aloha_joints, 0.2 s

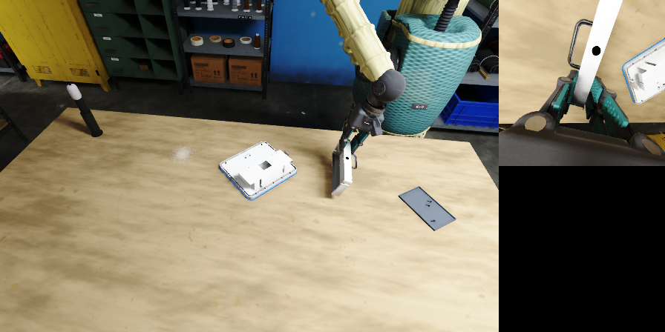R joints 165 37 16 124 -58 -67 43, 570 -345 126, -1 -21 -98, -3 -98 21, 25. Torso joints 393. Base. Camera 1299 -559 750, -67 -12 -73, -17 99 -1
[2.875, 0.654, 0.272, 2.165, -1.009, -1.176, 0.754, 0.22, 0.393, 0.000, 0.000, 0.000]

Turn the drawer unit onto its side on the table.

[2.907, 0.756, 0.270, 2.144, -0.960, -1.175, 0.654, 0.12, 0.393, 0.000, 0.000, 0.000]
